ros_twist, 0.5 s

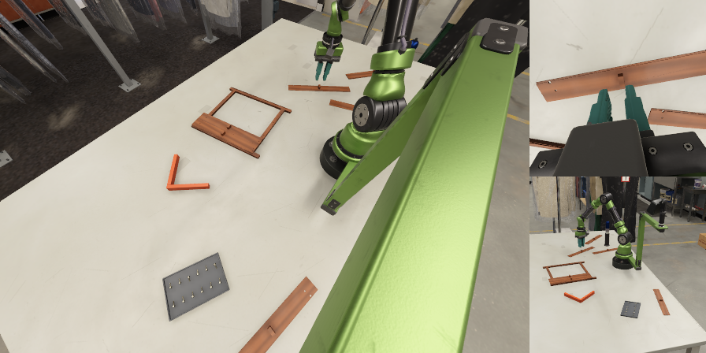R 267 -300 60, 0 1 -100, -84 -55 -1, 22. Camera 19 448 528, 28 -38 -88, -80 -59 0

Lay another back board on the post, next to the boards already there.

twist: {linear: {x: -0.004, y: -0.010, z: -0.006}, angular: {x: 0.01, y: 0.00, z: 0.01}}
gripper: {position: 0.022}
